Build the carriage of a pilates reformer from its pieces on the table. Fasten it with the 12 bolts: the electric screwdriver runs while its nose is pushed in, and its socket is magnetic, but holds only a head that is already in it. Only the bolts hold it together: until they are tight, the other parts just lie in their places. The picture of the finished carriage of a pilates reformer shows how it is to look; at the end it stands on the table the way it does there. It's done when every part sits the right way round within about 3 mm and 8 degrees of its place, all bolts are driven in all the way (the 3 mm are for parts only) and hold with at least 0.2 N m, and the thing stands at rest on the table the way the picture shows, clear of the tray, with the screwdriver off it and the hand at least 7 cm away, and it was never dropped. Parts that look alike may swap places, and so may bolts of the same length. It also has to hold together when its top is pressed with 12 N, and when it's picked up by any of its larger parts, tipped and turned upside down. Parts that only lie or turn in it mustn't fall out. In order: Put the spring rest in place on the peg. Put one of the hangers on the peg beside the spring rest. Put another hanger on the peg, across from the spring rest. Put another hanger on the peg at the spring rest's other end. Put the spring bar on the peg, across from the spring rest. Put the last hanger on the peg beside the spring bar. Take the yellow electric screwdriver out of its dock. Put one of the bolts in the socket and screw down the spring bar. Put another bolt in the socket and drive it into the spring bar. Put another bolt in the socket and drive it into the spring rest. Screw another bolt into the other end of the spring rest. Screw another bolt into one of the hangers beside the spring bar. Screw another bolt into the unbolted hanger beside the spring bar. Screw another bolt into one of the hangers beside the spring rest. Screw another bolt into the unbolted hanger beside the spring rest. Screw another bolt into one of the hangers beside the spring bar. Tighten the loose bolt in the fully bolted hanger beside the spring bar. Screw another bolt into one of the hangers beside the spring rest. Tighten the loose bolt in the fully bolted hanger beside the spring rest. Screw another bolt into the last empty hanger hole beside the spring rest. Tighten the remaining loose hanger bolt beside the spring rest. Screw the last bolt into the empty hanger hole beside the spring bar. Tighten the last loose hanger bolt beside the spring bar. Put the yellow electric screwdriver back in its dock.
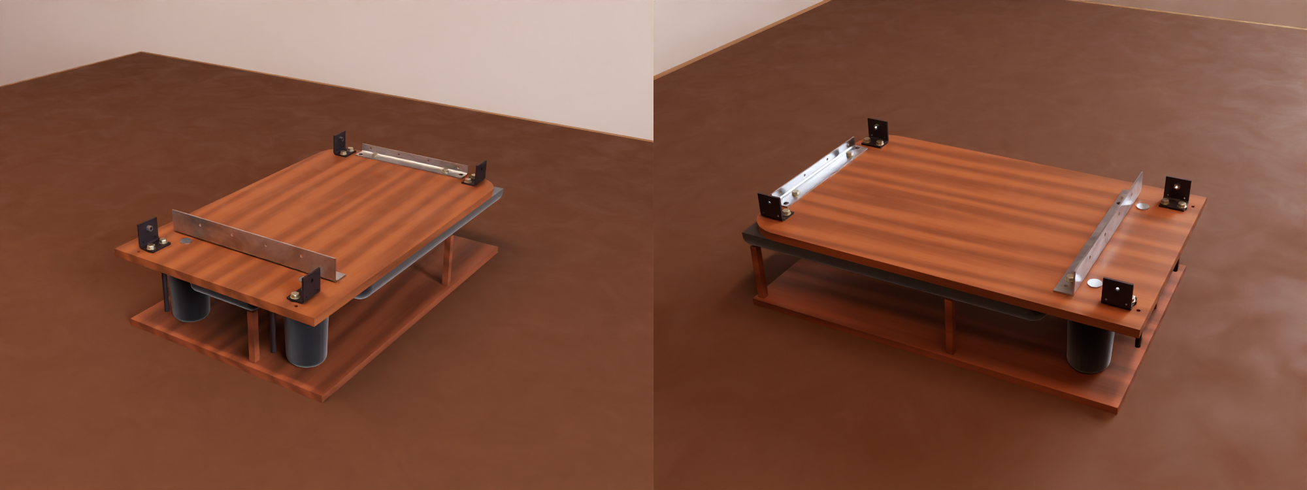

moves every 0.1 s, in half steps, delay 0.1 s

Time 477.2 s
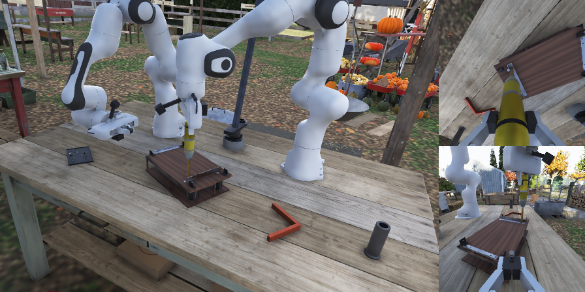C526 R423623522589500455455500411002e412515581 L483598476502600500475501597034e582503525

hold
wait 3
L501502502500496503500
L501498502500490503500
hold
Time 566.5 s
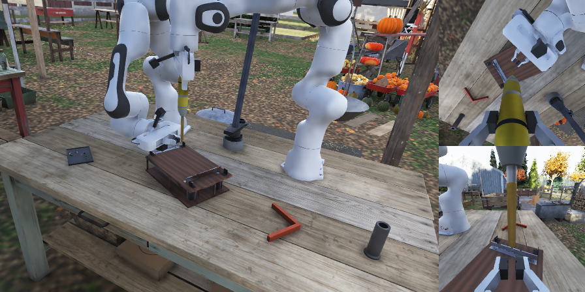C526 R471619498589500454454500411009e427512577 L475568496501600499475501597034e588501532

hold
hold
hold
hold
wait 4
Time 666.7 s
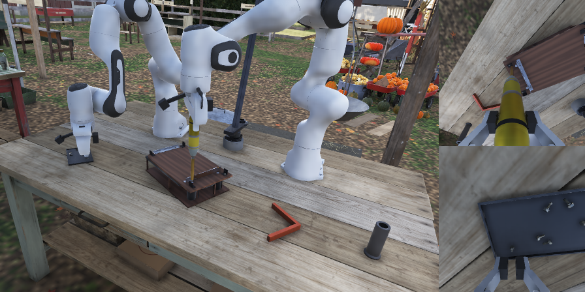C526 R372658533500600500466500594009e407515586 L487592469502600500475501597034e585502526

hold
hold
hold
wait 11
R501504502500498500500 L500500500
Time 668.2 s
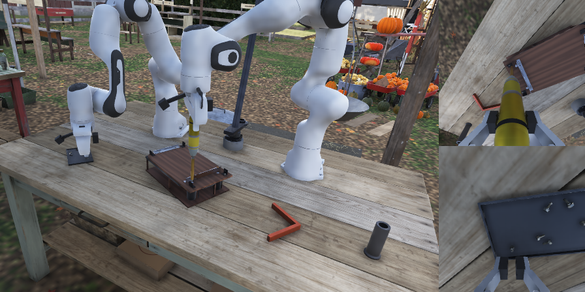C526 R372658533500600500466500594009e407515586 L487592469502600500475501597034e585502526

R503512503 L499504498
R503516503500498500500 L499508498
R501516502 L502510499
R500514500 L502508499
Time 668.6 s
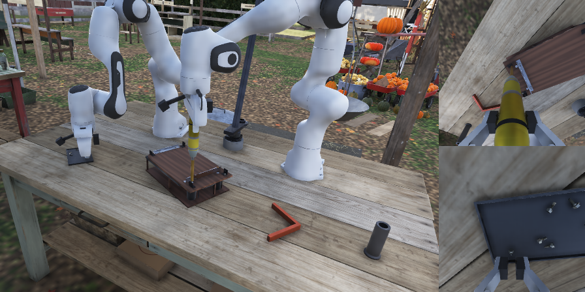C526 R372661533500600500465500594009e406516585 L487593469502600500475501597034e584502525

R500512500 L500506500
R502506499
R502504499 L500500500
R500504500 L499500498
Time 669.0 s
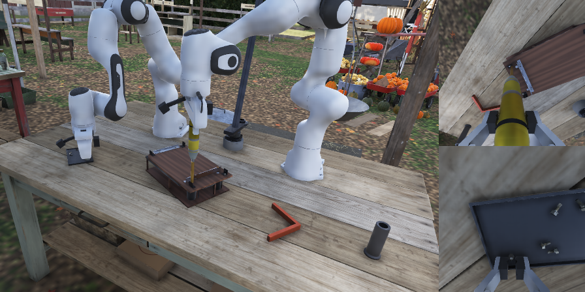C526 R372663533500600500464500593009e405517584 L487595469502600500475501597034e584502525

hold
R500500500 L500500500
L498500501
L498500501
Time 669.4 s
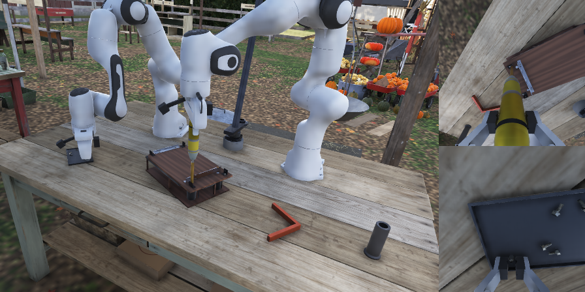C526 R372663533500600500465500593009e405518583 L487595469502600500475501597034e584502525

hold
L501500502
L501502502
hold
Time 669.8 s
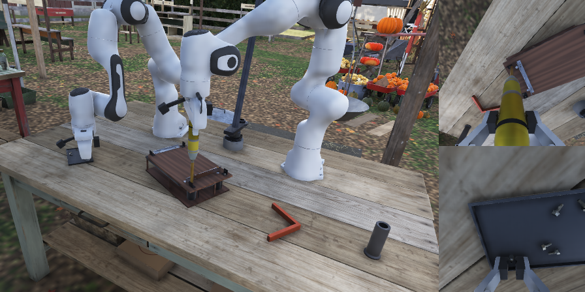C526 R372663533500600500465500593009e405518583 L487595469502600499475501597034e584502525

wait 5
L502500499
L500494500
L500492500
hold
L500496500
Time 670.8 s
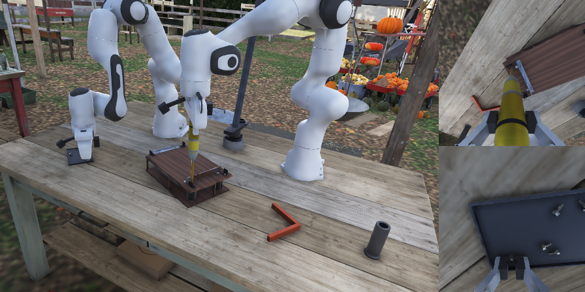C526 R372663533500600500465500593009e405518583 L487595469502600500475501597034e584502525

L500498500
L500500500
hold
L500500500
L500500500
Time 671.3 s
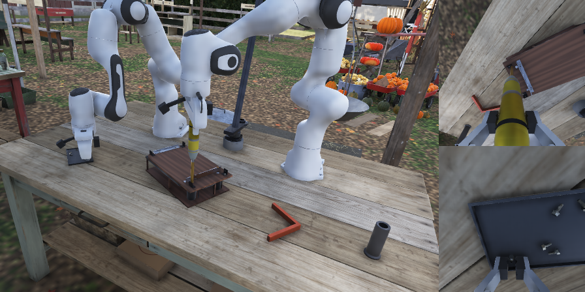C526 R372663533500600500465500593009e405518583 L487595469502600500475501597034e584502525

L500502500
hold
L499500498
L499500498
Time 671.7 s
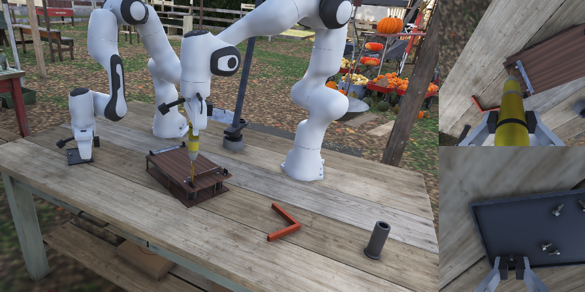C526 R372663533500600500465500593009e405518583 L487596469502600500475501597034e584502525

hold
hold
L500498500
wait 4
L498500501
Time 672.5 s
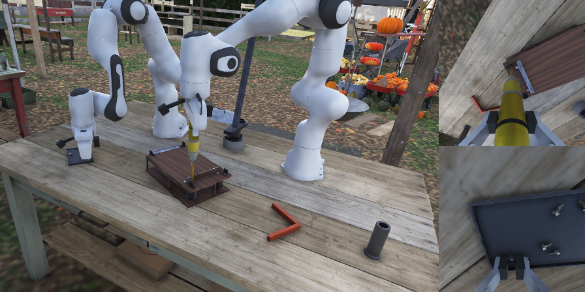C526 R372663533500600500465500593009e405518583 L487596469502600500475501597034e583502525

hold
L501500502
hold
L500500500
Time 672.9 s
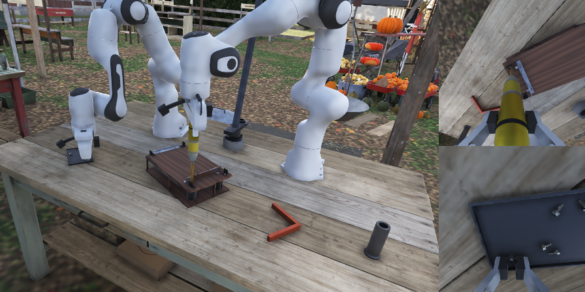C526 R372663533500600500465500593009e405518583 L487596469502600500475501597034e583502525

hold
hold
hold
L500502500
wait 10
L501502502
L504502502
hold
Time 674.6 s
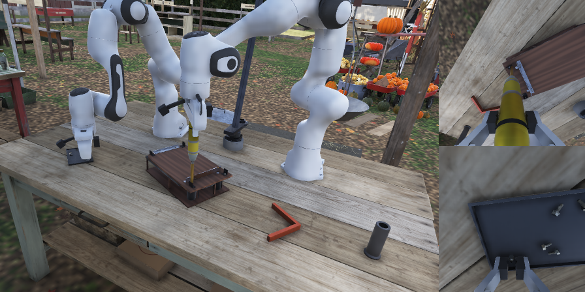C526 R372663533500600500465500593009e405518583 L487596469502600500475501597034e583502525

L503502503
L500500500
L499500498
L497500497
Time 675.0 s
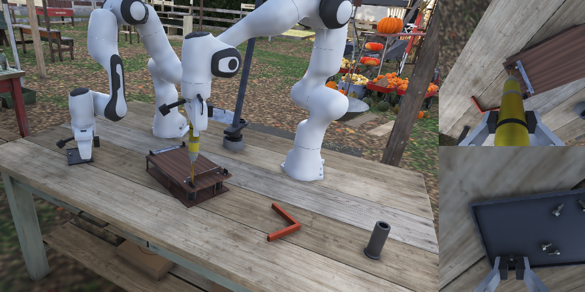C526 R372663533500600500465500593009e405518583 L487597469501600499475501597034e584502525

hold
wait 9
L500502500
L501506502
L501508502
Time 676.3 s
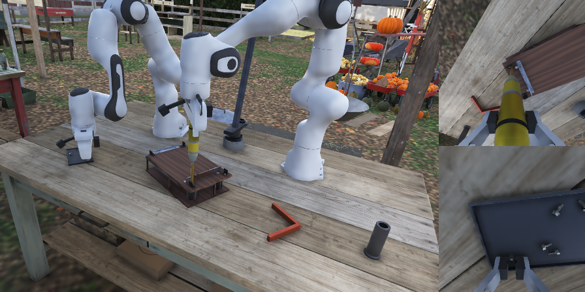C526 R372663533500600500465500593009e405518583 L487597469502600500475501597034e583502525

L500510500
L500510500
hold
hold
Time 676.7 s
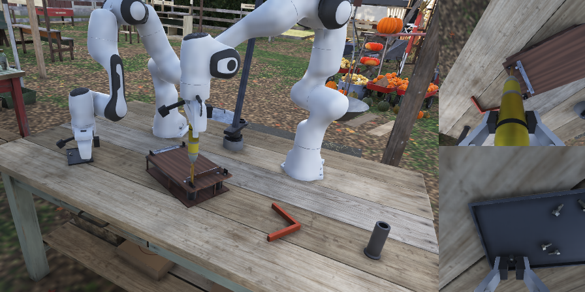C526 R372663533500600500465500593009e405518583 L487597469502600500475501597034e583503525

hold
hold
hold
hold
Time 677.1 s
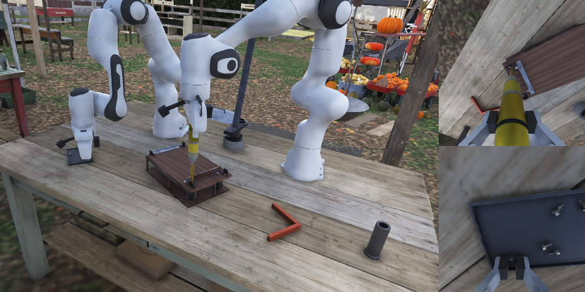C526 R372663533500600500465500593009e405518583 L487597469502600500475501597034e583502525

hold
hold
L500502500500496500500
L501498502500490500500
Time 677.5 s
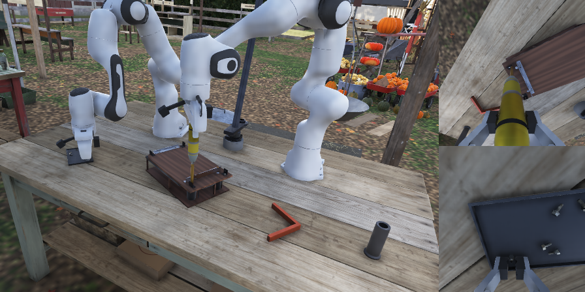C526 R372663533500600500465500593009e405518583 L487597469502600500475501597034e583503525

L501498502
L501500502500496500500
L500500500
L500500500500500500500
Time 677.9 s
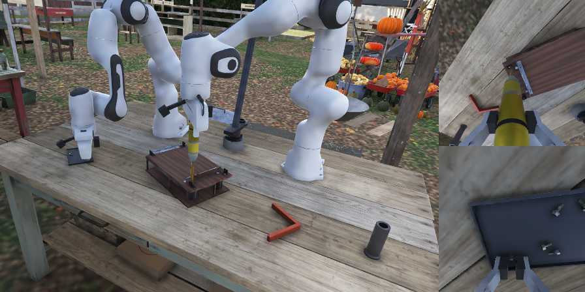C526 R372663533500600500465500593009e405518583 L487597469502600500471501596034e583502525

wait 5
R500500500500500500491
L500494500
L500486500
L500484500
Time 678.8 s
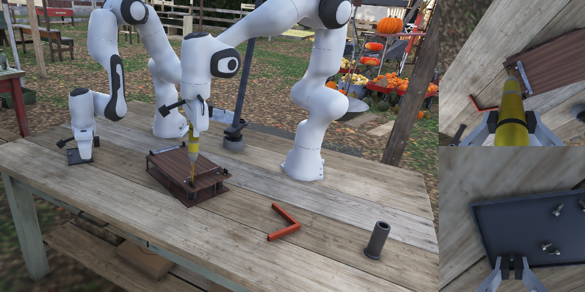C526 R372663533500600500465500593006e405518583 L487597469502600500470501596034e583502525

hold
L500496500
hold
R497496497
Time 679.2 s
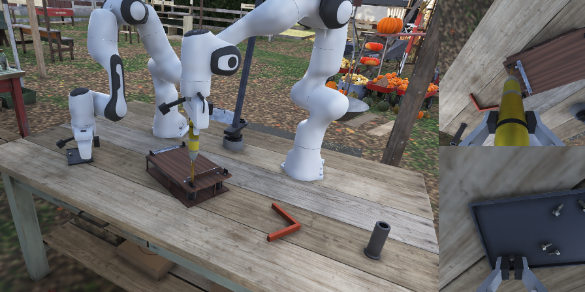C526 R372663533500600500465500593006e405518583 L487595469502600500470501596034e584502525

R497492493
R494494489
R494500489
R497506493
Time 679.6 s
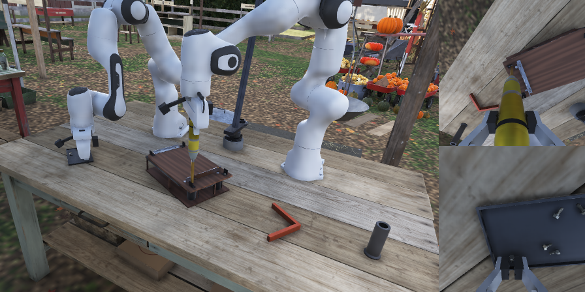C526 R371662532500600500465500593006e405517583 L487595469502600500470501596034e584502525

R499508498500500500514
R500504500500498500504
hold
R500500500
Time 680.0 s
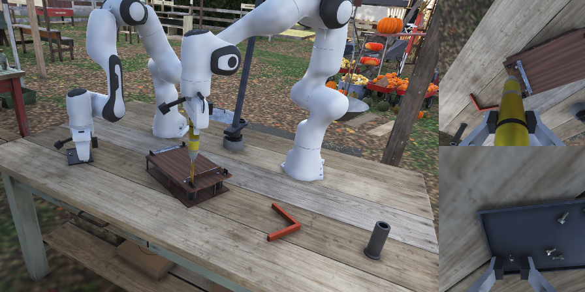C526 R371663531500600500464500593016e404518583 L487595469502600500470501596034e584502525

hold
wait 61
R500500500500502500500
R503500500500504500500
R507500502500506500500
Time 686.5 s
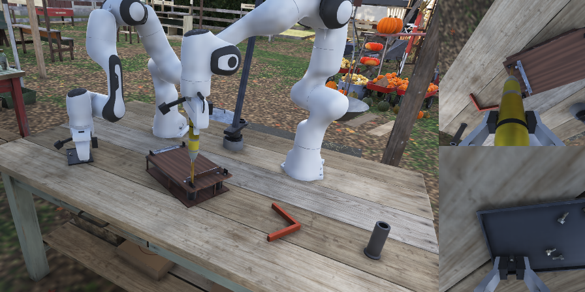C526 R371663531500600500465500594010e404518583 L487595469502600500470501596034e584502525

R507500502500506500500
R504500502500504500500
R504500502500504500500
hold
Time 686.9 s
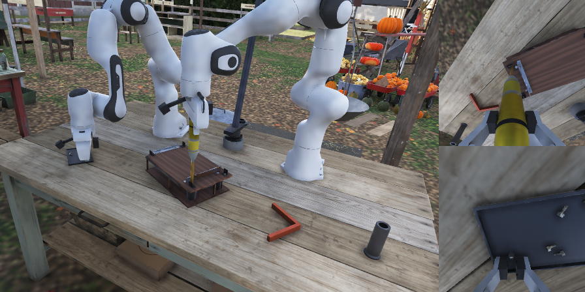C526 R372663532500600500468500595010e405518582 L487595469502600500470501596034e584502525

R503500500
hold
R502500499500500500490
hold
hold
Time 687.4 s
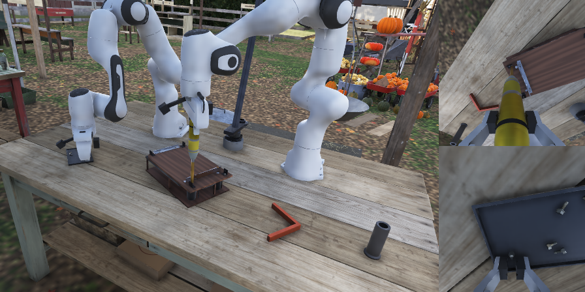C526 R373663532500600500469500595007e405518582 L487595469502600500470501596034e584502525

hold
hold
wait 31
R500490500 L500494500
R501474502 L500488500
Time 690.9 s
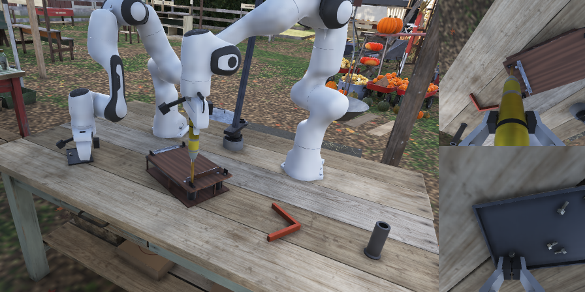C526 R373663532500600500469500595002e405518582 L487595469502600500470501596034e584502525

R500460500500516500500 L500478500
R503458500500542500500 L500470500
R509460498500564500500 L499460498
R516466495502578499500 L500454500
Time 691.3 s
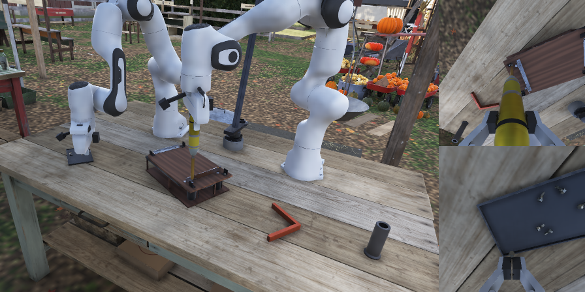C526 R373655532500600499489501599002e409513586 L487590469502600500470501596034e585502526

R521470491500586497500 L500448503
R527474491500588497500 L495442509
R531476490499586496500 L491442520500502500500
R532476489501586494500 L485448533
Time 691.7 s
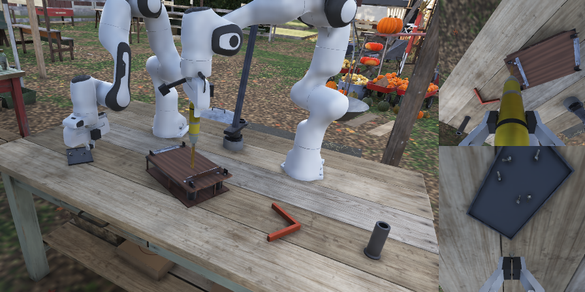C526 R379648530502600498558500582002e419509589 L486578471502600499471501596034e588501528

R535478490501586492500 L481458544500504500500
R537480488501584492500 L479464548
R540482489501584489500 L479472553500504500500
R541480484503582487500 L477476557
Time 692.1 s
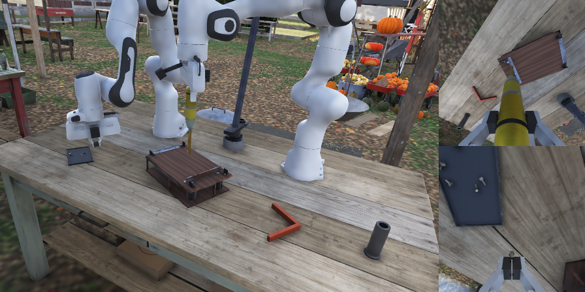C526 R386645528506600497592496538002e423507590 L483571479502600499473501596034e590501530

R546480484503582485500 L476482556500502500500
R549480484505580483500 L478488549500502500500
R550480483505578481500 L481492541
R552480481505576478500 L482494535500502500500
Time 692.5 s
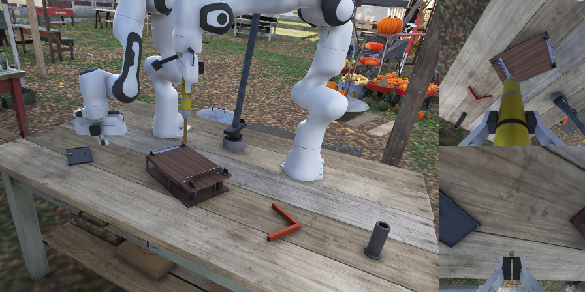C526 R396640525514599493596485478002e428504593 L478568491502600499474501597034e589500532

R555480482505576475500 L486496527
R556480480507574474500 L492498519
R559482478509570470500 L497498513
R561482477511566466500 L498498507501502502500
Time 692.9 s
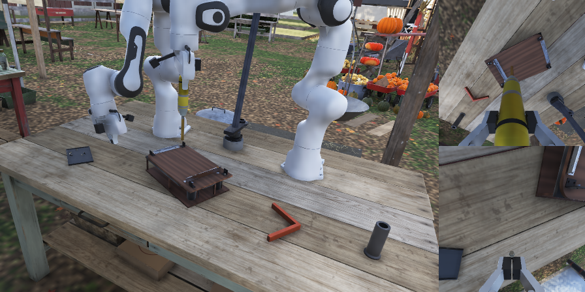C526 R409636520528595485559471425002e433503596 L475568496502600499475502597034e588501532

R564482477510564461500 L498498501
R569480477510560458500
R572482478512554454500
R572480478512550452500
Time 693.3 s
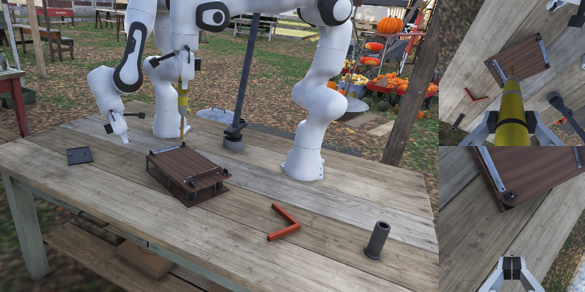C526 R422632516544587477516467407002e435502597 L475568496501600499475501597034e588501532

R572480475511544447500
R577480471509538444500
R579482470506530441500
R579480470504524438500
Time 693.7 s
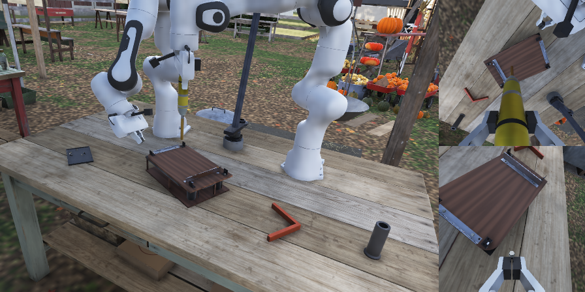C526 R440628509568565465471480406002e435503595 L475568496501600499475501597034e589501532

R577480471501518438500
R577484474495512440500
R572488475490508444500
R564490474486504447500
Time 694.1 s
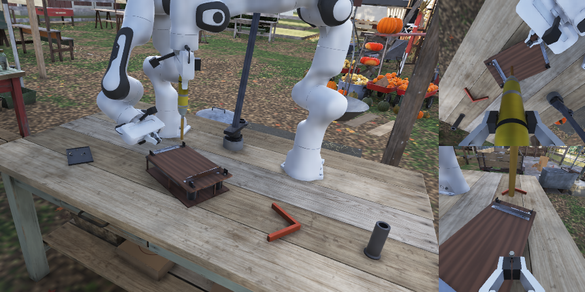C526 R457624504584532457456495410002e431507586 L475568496501600499475501597034e589501532

R555492476485502453500
R549494481484500459500
R545496482486500470500
R543500480
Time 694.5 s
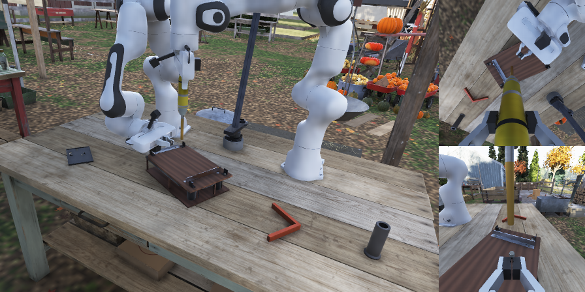C526 R468623499589502455455500411002e425514575 L475568496501600499475501597034e589501532

R540500480
R533500484
R521500491
hold
